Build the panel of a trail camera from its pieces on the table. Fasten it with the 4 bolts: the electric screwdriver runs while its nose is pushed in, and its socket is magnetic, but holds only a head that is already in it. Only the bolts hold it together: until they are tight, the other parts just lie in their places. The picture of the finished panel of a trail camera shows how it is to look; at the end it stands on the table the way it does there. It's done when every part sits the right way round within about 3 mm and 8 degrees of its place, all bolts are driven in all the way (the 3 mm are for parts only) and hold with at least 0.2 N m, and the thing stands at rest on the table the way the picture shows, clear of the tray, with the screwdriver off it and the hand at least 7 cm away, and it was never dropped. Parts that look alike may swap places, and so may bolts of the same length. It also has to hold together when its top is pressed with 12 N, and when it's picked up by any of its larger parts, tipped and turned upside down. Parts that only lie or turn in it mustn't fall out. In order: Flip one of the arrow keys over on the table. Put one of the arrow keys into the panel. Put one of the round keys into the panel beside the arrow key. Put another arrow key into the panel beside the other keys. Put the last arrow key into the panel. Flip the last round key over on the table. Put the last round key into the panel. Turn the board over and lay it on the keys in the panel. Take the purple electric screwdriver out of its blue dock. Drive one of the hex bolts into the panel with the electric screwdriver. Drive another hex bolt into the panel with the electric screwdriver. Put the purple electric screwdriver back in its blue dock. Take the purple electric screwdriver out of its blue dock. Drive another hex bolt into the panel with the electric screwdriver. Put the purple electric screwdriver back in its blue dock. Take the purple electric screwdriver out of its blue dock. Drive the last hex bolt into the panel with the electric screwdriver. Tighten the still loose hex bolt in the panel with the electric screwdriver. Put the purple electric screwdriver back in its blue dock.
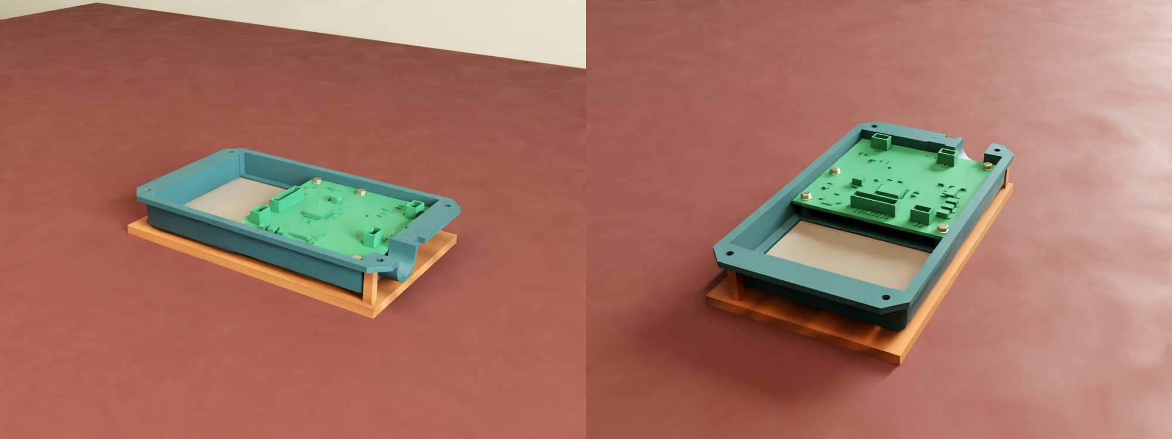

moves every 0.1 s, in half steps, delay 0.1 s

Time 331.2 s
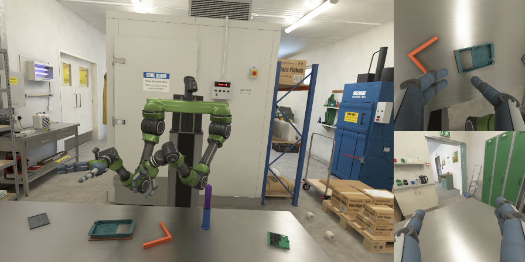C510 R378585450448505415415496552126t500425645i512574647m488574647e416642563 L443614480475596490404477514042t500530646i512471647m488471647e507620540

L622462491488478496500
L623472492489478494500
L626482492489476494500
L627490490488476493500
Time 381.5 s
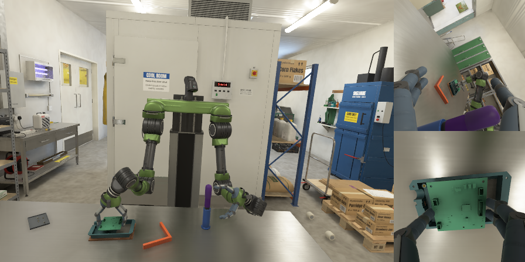C510 R407654476501600502599499515092t500445646i512554646m488554647e427639553 L533620477416500446474413542118t500568645i512433646m488433647e549645578

R499520502
R500516500502498501500
R500512500499498502500
R500508500496500502500
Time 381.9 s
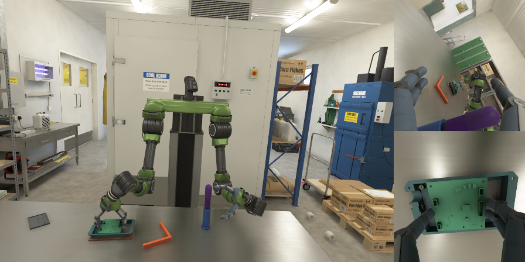C510 R407657476500600505599499515092t500445646i512554646m488554647e428639554 L533620477416500446474413542118t500568645i512433646m488433647e549645578

R499506502492500501500
R500504503492500501500
R499504504492500504500
R500504503
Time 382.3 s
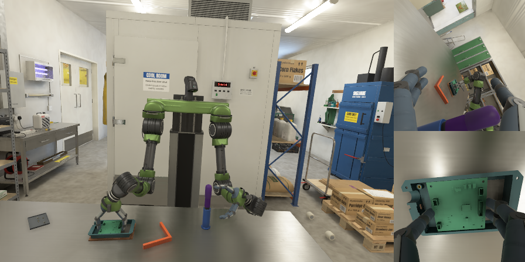C510 R407658476499600501599500516092t500445646i512554646m488554647e428640556 L533620477416500446474413542118t500568645i512433646m488433647e549645578

R500504503
R499502502499500502500
hold
hold
